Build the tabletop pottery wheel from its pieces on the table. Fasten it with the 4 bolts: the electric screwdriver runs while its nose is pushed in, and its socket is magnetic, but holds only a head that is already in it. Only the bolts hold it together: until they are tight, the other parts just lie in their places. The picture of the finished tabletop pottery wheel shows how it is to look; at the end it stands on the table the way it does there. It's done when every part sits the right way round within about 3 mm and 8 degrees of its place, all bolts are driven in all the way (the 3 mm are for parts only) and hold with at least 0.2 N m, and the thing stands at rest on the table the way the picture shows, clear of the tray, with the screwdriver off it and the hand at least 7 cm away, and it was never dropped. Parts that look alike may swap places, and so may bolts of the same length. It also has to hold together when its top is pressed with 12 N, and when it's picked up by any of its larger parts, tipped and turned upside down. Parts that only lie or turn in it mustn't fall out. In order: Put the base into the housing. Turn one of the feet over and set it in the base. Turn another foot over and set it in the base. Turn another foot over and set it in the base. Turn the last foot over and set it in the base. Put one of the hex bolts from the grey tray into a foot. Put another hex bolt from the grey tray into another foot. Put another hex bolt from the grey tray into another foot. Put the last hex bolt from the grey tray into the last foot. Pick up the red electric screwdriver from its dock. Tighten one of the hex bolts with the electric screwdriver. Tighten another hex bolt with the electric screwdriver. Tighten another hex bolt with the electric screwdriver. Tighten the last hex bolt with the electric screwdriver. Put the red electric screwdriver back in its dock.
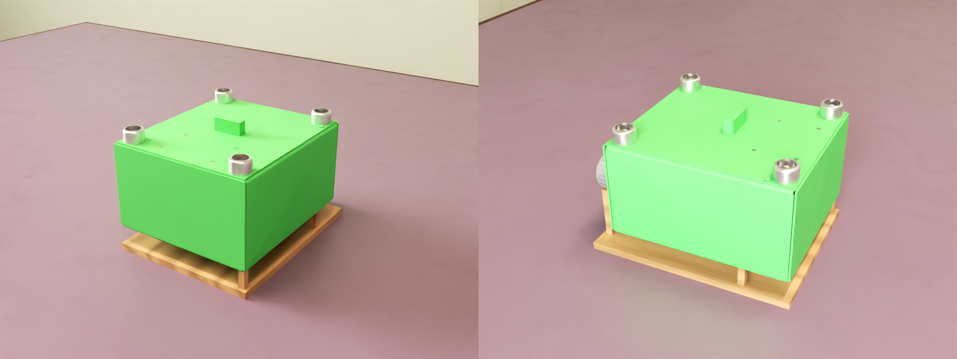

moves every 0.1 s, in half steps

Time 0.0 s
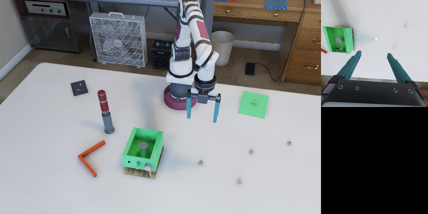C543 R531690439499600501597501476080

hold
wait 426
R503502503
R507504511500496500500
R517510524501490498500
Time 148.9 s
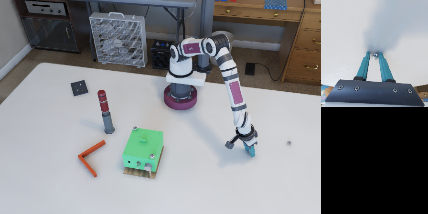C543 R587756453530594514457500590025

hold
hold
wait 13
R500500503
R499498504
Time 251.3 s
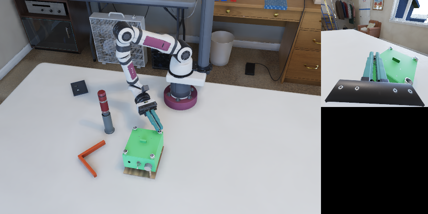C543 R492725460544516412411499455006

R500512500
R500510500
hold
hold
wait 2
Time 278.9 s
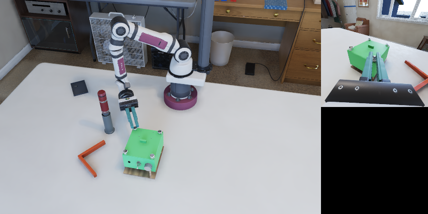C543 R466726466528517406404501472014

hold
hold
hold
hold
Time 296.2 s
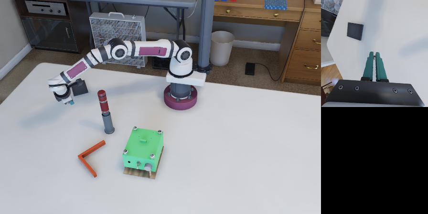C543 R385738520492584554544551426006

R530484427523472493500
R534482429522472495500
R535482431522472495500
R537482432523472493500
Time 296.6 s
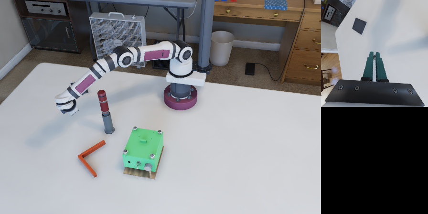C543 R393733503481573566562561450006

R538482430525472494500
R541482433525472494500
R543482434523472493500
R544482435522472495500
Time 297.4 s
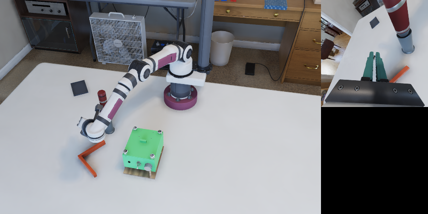C543 R412725474455549575577563504006

R558484444522472495500
R559484445522472495500
R561486446525472494500
R563488448525472494500
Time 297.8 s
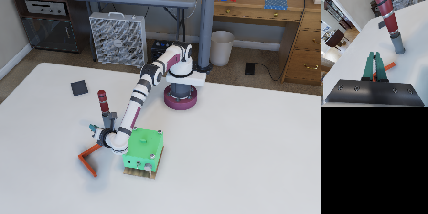C543 R425722462441538571576557532006

R563488448523472493500
R564488449523472493500
R564490449522472495500
R566490453522472495500
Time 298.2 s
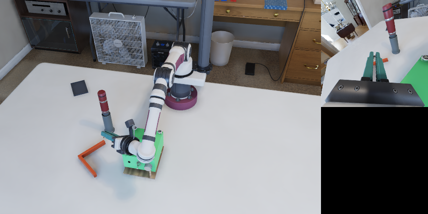C543 R439719451428529563568547556006

R568490457525472494500
R569494458525472494500
R573498461522474495500
R573500464522474495500
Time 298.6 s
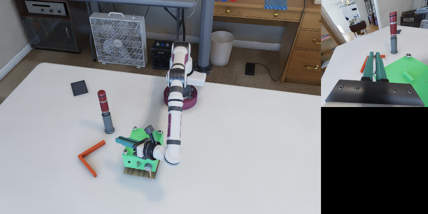C543 R452718443418523553557534575006

R573500466523472493500
R573502469523472493500
R575502471525472494500
R574504475522474495500
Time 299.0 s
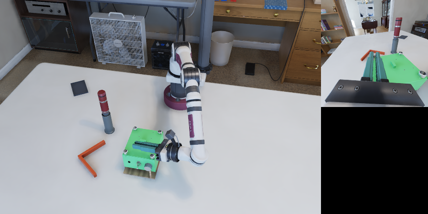C543 R470718434408518536538515591006

R569508481519476495500
R555514485517480495500
R539518490513486497500
R522520495507492498500
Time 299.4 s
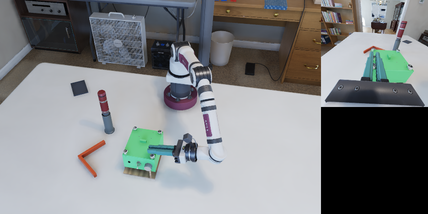C543 R482720431404517524525503597006

R508522499
R501516498
R498508499
R498504499
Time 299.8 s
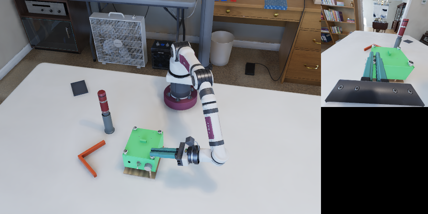C543 R484724431404517522523501597006

hold
hold
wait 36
R500502500
R501502498
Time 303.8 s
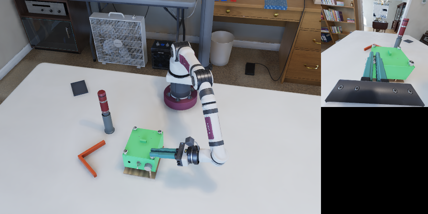C543 R484724431404517522523501597006

hold
hold
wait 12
R500502500
R500508500
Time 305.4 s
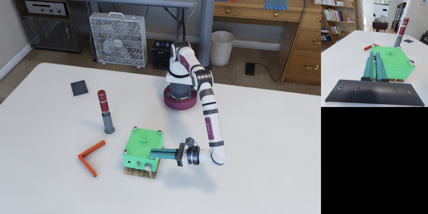C543 R484725430404517522523501597006

R501512498
hold
hold
hold
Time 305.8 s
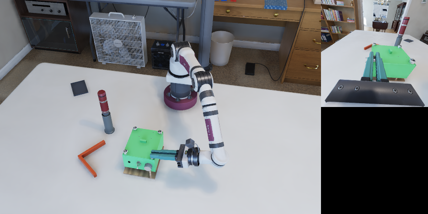C543 R484726430404517523523501597006

hold
hold
hold
hold
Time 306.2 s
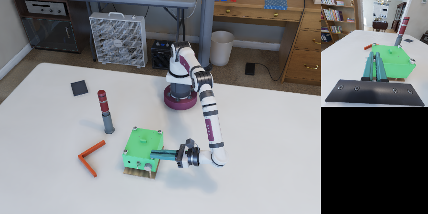C543 R484726430404517522523501597006

hold
hold
hold
hold
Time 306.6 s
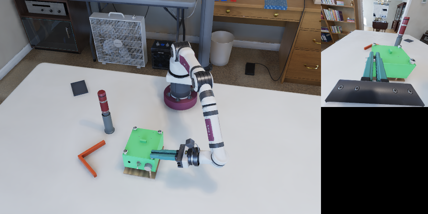C543 R484726430404517522523501597006

hold
hold
hold
R499502502
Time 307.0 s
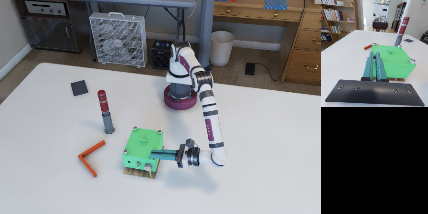C543 R484726430404517522523501597006

hold
hold
hold
hold
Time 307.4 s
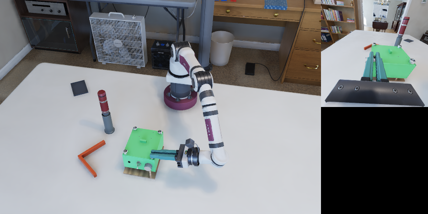C543 R484726430404517523523501597006

hold
R500500500
hold
hold
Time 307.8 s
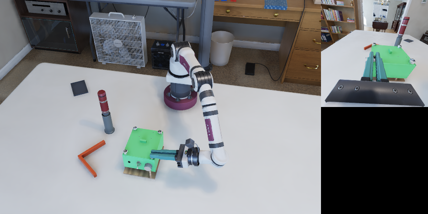C543 R484726430404517523523501597006

R500500500500500500508
hold
hold
hold
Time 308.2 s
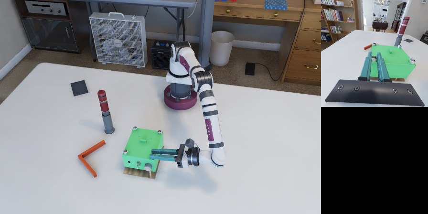C543 R484726430404517523523501597014

hold
hold
hold
hold
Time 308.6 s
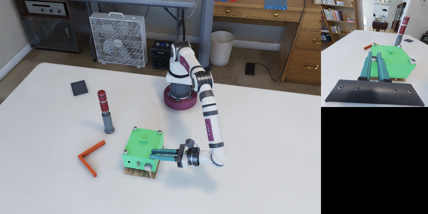C543 R484726430404517523523501597014

hold
hold
hold
hold
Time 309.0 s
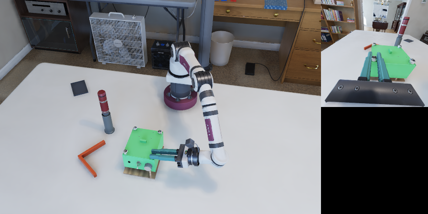C543 R484726430404517523523501597014

hold
hold
hold
hold
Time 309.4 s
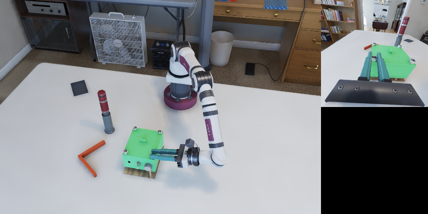C543 R484726430404517523523501597014

hold
hold
hold
hold
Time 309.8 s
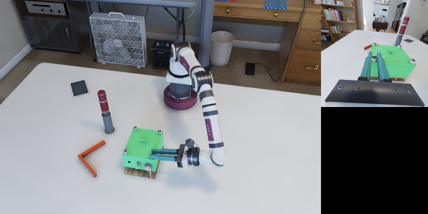C543 R484726430404517523523501597014

hold
hold
hold
hold
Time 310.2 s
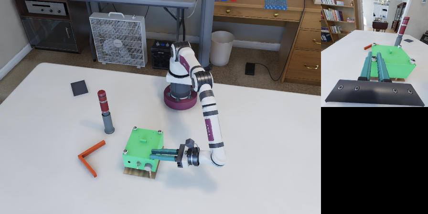C543 R484726430404517523523501597014

hold
hold
hold
hold
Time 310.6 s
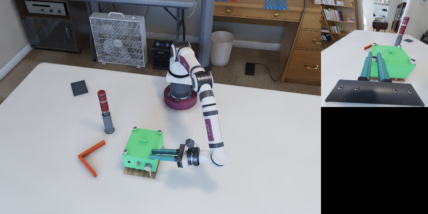C543 R484726430404517523523501597014

hold
hold
hold
hold
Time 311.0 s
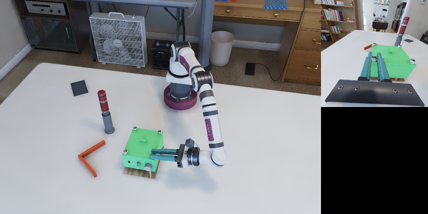C543 R484726430404517523523501597014

hold
hold
hold
hold
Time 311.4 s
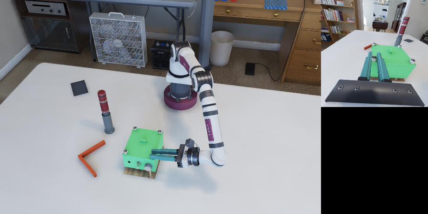C543 R484726430404517523523501597014

hold
hold
hold
hold
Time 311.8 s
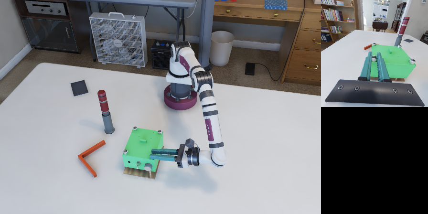C543 R484726430404517523523501597014

hold
hold
hold
hold
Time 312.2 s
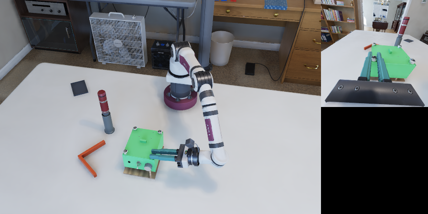C543 R484726430404517523523501597014

hold
hold
hold
hold
